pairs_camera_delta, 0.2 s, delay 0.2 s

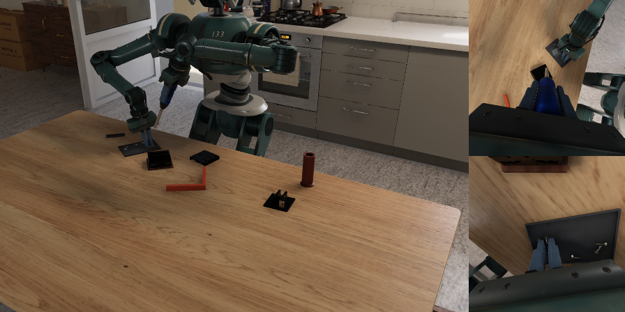R -343 -52 1833, 16 84 52, -86 38 -35, 8. L -230 -204 1553, -39 67 63, 43 -47 77, 35. Base. Camera 1551, 0 -89 -45

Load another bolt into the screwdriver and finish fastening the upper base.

R: position x=+0 y=+0 z=+0 grip=+4 | L: position x=+0 y=-1 z=+0 grip=-35
